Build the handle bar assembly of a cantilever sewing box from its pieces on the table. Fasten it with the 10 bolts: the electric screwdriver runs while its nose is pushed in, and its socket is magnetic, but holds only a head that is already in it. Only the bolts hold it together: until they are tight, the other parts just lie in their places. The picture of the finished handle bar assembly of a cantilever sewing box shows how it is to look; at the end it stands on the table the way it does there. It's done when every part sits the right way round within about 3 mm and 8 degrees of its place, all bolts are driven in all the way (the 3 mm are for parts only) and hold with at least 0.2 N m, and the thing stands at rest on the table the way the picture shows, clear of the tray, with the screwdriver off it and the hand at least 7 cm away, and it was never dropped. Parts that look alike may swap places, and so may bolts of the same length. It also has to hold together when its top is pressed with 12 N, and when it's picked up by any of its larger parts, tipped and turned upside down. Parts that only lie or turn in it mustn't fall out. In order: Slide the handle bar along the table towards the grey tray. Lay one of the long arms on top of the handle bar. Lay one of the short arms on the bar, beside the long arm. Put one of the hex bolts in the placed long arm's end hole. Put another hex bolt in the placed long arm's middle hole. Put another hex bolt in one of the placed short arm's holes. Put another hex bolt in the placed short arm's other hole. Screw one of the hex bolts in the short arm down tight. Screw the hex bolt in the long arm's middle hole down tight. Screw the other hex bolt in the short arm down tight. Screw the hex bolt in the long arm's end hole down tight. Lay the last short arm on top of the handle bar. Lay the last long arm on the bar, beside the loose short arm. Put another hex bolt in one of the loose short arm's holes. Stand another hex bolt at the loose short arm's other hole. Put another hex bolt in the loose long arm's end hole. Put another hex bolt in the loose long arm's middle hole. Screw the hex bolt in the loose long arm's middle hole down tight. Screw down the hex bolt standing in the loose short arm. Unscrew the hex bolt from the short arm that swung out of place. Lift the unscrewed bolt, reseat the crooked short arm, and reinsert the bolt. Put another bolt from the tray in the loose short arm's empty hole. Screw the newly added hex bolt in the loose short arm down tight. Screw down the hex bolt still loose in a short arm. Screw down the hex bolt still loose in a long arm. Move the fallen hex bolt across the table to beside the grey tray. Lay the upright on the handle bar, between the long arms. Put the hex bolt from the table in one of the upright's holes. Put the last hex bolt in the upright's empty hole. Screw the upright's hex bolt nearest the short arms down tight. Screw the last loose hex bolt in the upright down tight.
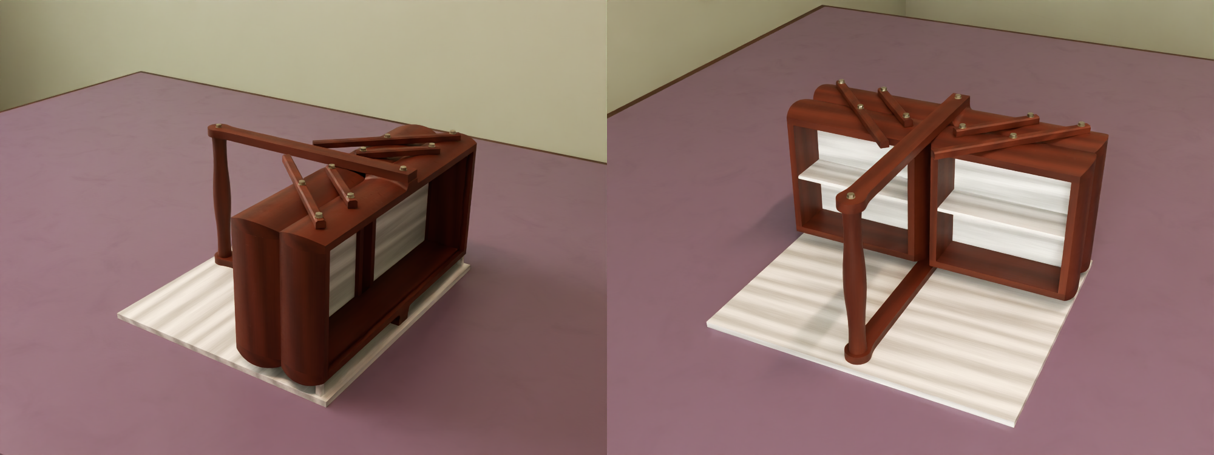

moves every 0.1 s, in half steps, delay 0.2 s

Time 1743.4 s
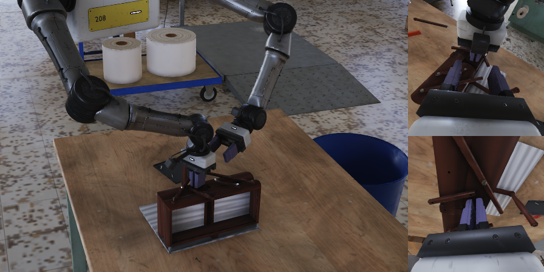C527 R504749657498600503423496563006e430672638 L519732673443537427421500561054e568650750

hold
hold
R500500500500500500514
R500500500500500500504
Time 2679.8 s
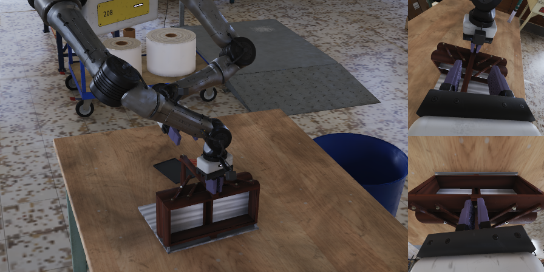C527 R515748644498600498444497417010e451654628 L495722678551538423417500444054e536684763

R500500500500392500500
R498502499500436500500e506492500
R500500500500478500500
hold
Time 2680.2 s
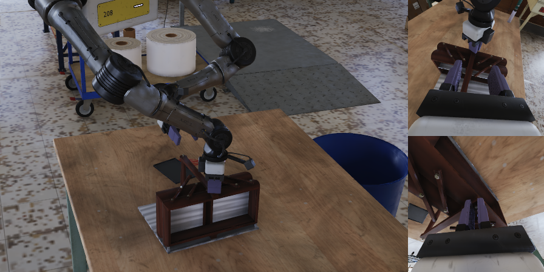C527 R516748643500600496510496401007e452653628 L495722678551537423417500444054e536684763

hold
hold
hold
hold
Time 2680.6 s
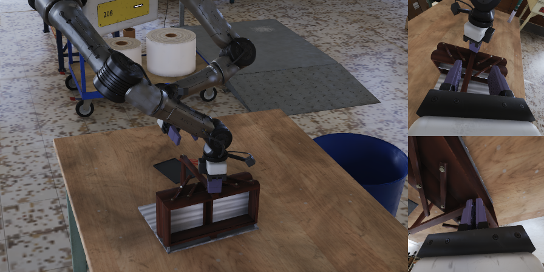C527 R516748643500600496514496401005e452652628 L495722678551537423417500444054e536684763

hold
hold
hold
hold
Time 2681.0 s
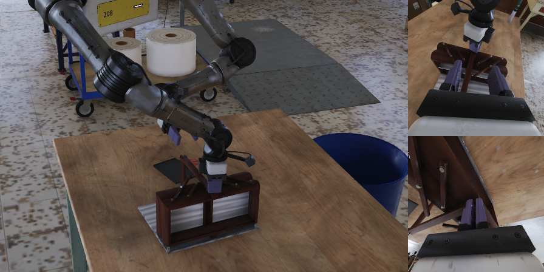C527 R516748643500600496514496401005e452652628 L495722678551537423417500444054e536684763

R499502502500522500500
R500502503500570500500
R500504503501606498500
R499504502501618498500e494510500
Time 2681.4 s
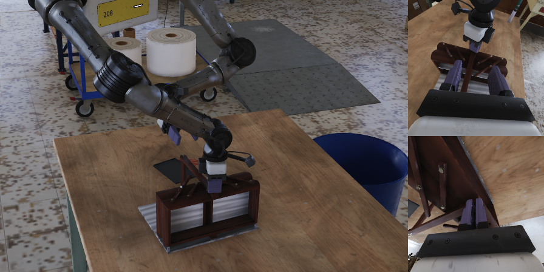C527 R516748643499600496501496400005e452653628 L495722678551537423417500444054e536684763

R499502502500618500500
R502504501500620500500
R502504501500622500500e493512502
R502502501501620498500
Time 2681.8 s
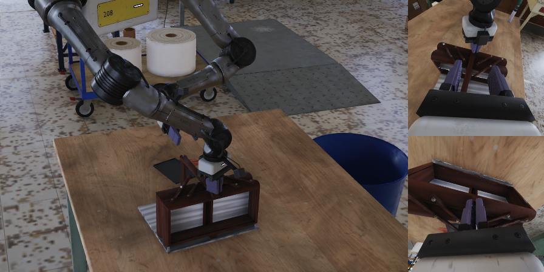C527 R515748645497600498417496444005e450655629 L495722678551537423417500444054e536684763

R502502501501620498500
R502502501500620500500e493512505
R502502501500620500500
R500502500501620498500
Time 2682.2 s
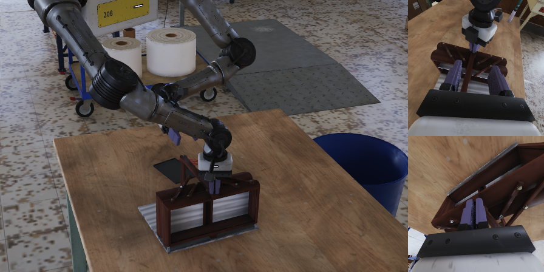C527 R515748646497600501402496519005e449658629 L495722678551537423417500444054e536684763

R500502500501620498500e490514502
R500502500500620500500
R500502500500620500500
R500502500500620500500e492516503
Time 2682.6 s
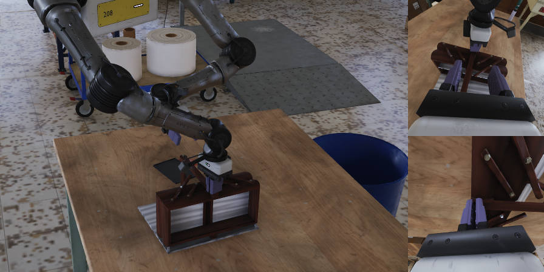C527 R517748647499600504454496589005e447661629 L495722678551537423417500444054e536684763

R500502500500618500500
R500502500500618500500
R500502500501620498500e491516508
R500502500501620498500
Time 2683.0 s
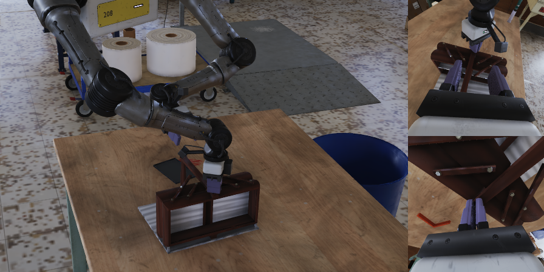C527 R518748646502600503550496586005e444665630 L495722678551537423417500444054e536685763

R500502500500620500500
R500502500500620500500e491520508
R500502500500620500500
R500502500500620500500
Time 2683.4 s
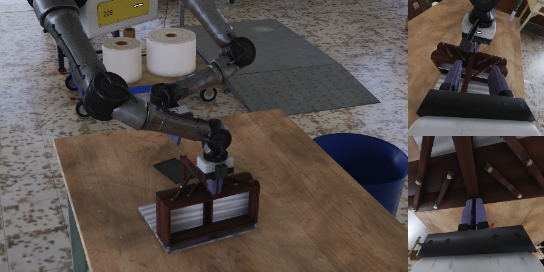C527 R518748644504600501597496525005e442668632 L495722678551537423417500444054e535684763

R500502500500618500500e492520512
R500502500500618500500
R502502501500574500514
R502500501500482500505
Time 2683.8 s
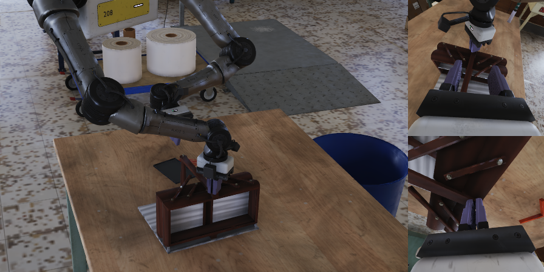C527 R517748643503600498580496441005e440673635 L495722678552537423417500444054e536684763

R502500501498408499500e509482487
R500498500498382499500
R500496497500380500500
R500498500502380501500e512476489
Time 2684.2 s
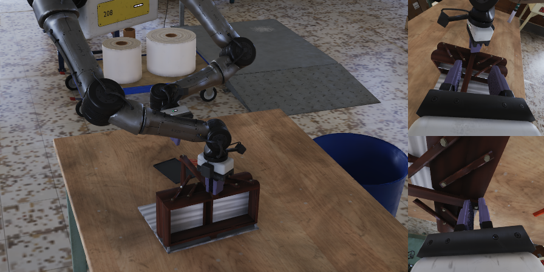C527 R518748644504600498592496460012e441671633 L495722678551538423417500444054e536684763

R500500500500380500500
R501500498500382500500
R500500500500382500500e512480492
R500500500500380500500
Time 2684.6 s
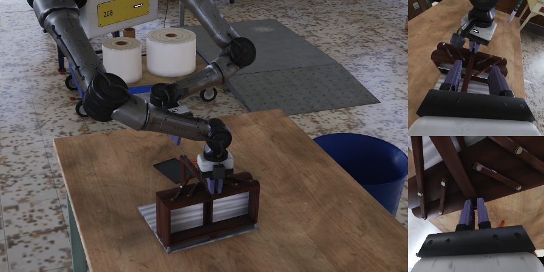C527 R519748645504600502583496556010e443666631 L495722678552537423417500444054e536684763

R501498498500380500500
R500500500500382500500e510482495
R499500502500382500500
R500498500500380500500
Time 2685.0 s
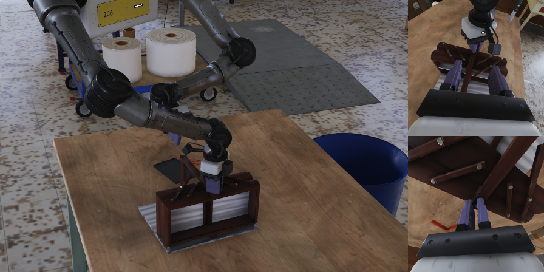C527 R518748646501600504508496600010e446662630 L495722678552537423417500444054e536684763

R500498500500380500500e511482496
R500500500500380500500
R500500500500382500500
R499500502500382500500
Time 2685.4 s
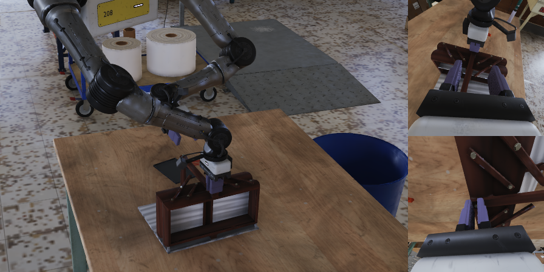C527 R516747647498600503426496568010e448659629 L495722678552537423417500444054e536684763

R499500502500380500500e511484496
R500500500500380500500
R501500498500382500500
R500500500500382500500
